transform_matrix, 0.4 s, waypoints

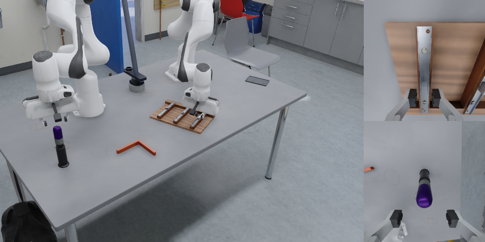R 402 -681 232, 1 0 -100, -23 -97 0, 70. L 527 37 49, 0 1 -100, -94 -35 0, 24. Camera 1582 -1088 986, -61 58 -54, 67 74 4
right matrix: 0.974 -0.226 0.012 0.402 -0.226 -0.974 -0.002 -0.681 0.012 -0.001 -1.000 0.232; gripper: 0.070
left matrix: 0.353 -0.936 -0.001 0.527 -0.936 -0.353 0.008 0.037 -0.007 -0.002 -1.000 0.049; gripper: 0.024

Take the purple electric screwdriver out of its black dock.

left matrix: 0.351 -0.936 0.000 0.527 -0.936 -0.351 0.007 0.037 -0.007 -0.002 -1.000 0.078
